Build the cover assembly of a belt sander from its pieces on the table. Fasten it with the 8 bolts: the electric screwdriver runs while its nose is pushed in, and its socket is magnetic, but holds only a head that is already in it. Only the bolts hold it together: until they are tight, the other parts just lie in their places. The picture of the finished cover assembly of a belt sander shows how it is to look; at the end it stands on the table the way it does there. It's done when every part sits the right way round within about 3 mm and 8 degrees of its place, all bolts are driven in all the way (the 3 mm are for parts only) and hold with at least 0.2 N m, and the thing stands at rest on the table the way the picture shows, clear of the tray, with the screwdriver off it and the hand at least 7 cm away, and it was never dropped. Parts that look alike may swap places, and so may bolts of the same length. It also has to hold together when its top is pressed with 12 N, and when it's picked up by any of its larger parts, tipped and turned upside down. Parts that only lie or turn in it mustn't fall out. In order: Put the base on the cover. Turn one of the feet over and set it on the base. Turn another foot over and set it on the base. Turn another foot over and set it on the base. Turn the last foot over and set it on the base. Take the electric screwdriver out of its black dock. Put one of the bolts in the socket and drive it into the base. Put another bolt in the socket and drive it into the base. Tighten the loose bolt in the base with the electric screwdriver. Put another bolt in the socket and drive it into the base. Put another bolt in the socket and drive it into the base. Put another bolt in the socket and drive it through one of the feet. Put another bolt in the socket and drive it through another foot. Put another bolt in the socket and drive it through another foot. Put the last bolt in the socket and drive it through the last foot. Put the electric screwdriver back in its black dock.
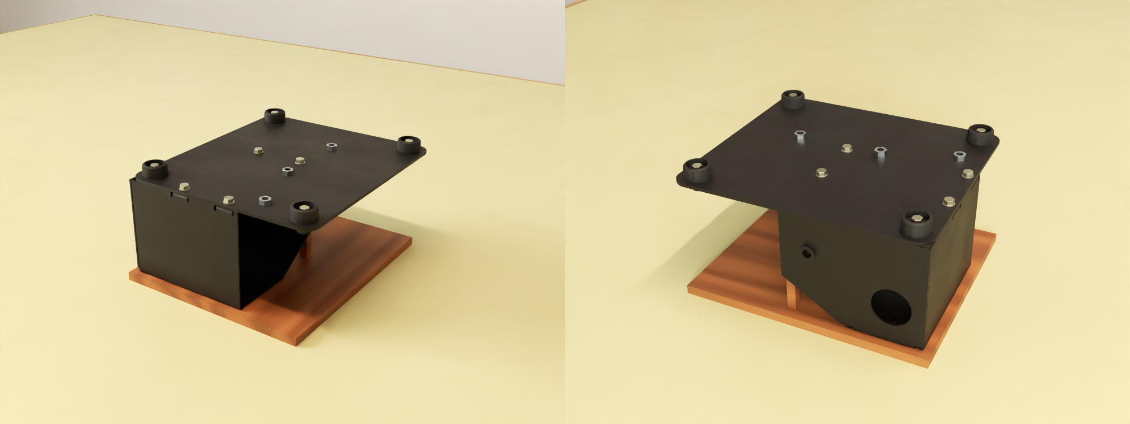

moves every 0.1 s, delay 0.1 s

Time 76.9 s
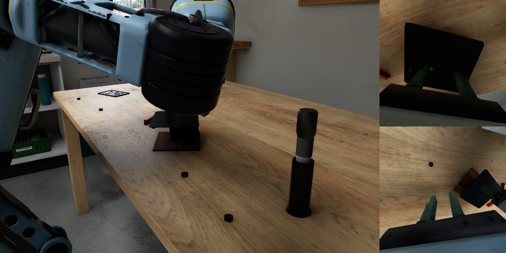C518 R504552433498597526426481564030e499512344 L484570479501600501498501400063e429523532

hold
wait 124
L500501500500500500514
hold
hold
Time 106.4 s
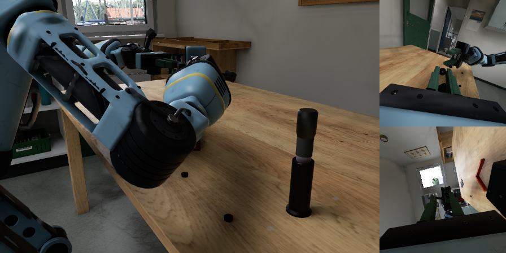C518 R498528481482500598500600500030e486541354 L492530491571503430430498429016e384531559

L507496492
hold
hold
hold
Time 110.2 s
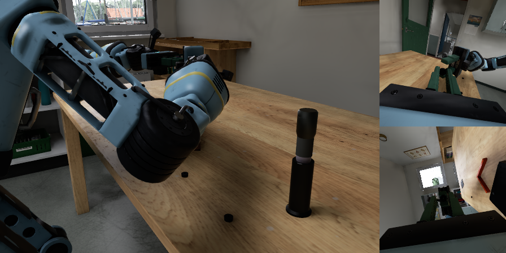C518 R497529487482500598500600500030e488541359 L495529488571500430430500429016e386532558

R499500504
hold
hold
R500500500500500500470
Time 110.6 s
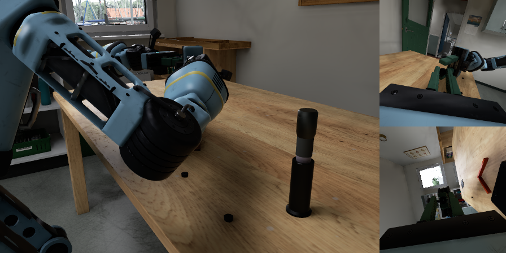C518 R497529488482500598500600500030e488541360 L495529488571500430430500429016e386532558

hold
hold
hold
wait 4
L500500500500500499500
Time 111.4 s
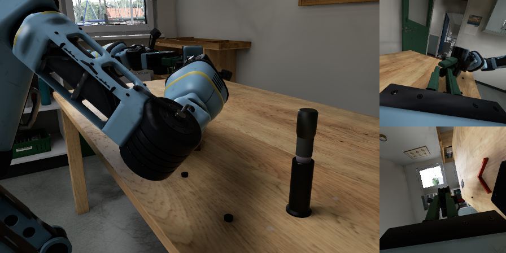C518 R497529488482500598500600500015e488541360 L495529488571500430430500429016e386532558

hold
hold
hold
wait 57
L500500500500500500515
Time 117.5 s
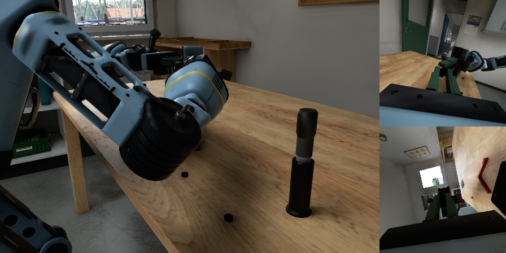C518 R497529488482500598500600500015e488541360 L495529488571500430430500429016e386532558

L500500500500500500514
hold
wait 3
R501500499 L499500501
R502501497499500499500 L496500503
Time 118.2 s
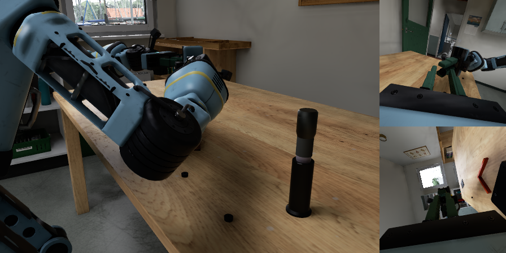C518 R497529488482500598500600500015e488541360 L495529488571500430430500429030e386532558

R502503495498500495500 L491501508501500501500
R499506492496499489500 L485503515503500502500
R494510489494497481500 L478507522506500503500
R489516486491494473500 L472512528509500506500
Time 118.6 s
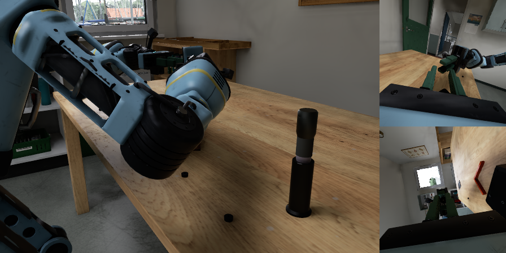C518 R497531485481507598512599496015e490537356 L490530493571504430430501429030e378529562

R484520485489491467500 L468516532512501508500
R481522485488489463500 L466519535515501510500
R480523485487486463500e513477496 L464521535516501511500
R480523485487483463500 L464521536516502511500
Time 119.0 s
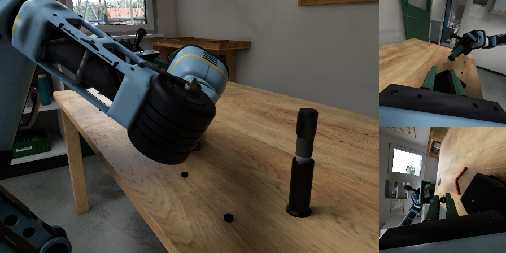C518 R489540479478533592561578486015e495527352 L476537507569526433429506430030e363514569

R480523484487480464500 L464521536517502512500
R480522484487478466500 L463521536517502512500
R480522484487476469500 L463521537516502511500
R480522485487475472500 L462521537516503512500
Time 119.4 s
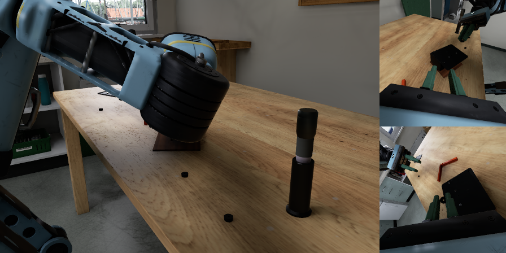C518 R481550472478562575594533500015e499522355 L459546523561553441426511434030e350503571

R483521486488476476500 L462521537516503512500
R487521488491480481500 L463520537516503512500
R491521492494486488500e503498510 L463520537516504513500
R495519496496493494500 L463519538516504513500
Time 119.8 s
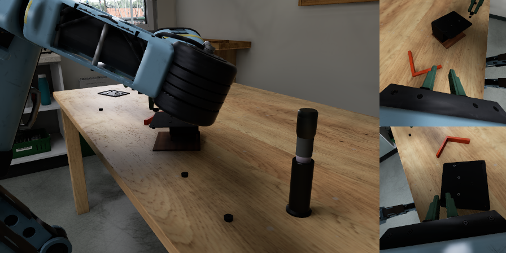C518 R474559466481580557596503529015e502520360 L443555540547576454421512440030e341497569

R498515498498497497500 L462519539515504512500
R499511499 L462520539515504513500
R499506500 L462520538515504513500
R500502500 L462519538515504513500
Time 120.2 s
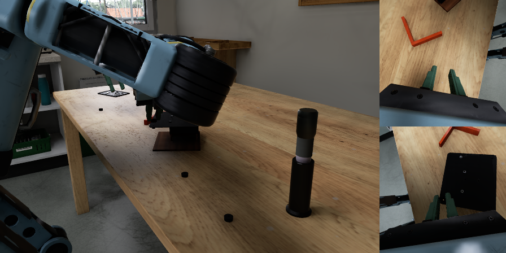C518 R473565466481582554594500533015e501522361 L426564557528592472415510448030e336493568

L462518538515504513500
L463518537514504513500
L468519533512504512500
L475521525510503510500
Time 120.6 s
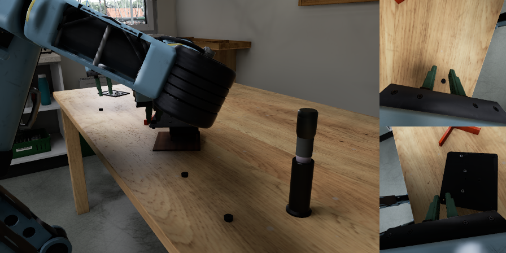C518 R473565466481582554594500533015e501522361 L410572573509599491411504454030e333492567

L483522517507502507500
L491522510504501504500
L496519504
L499513501
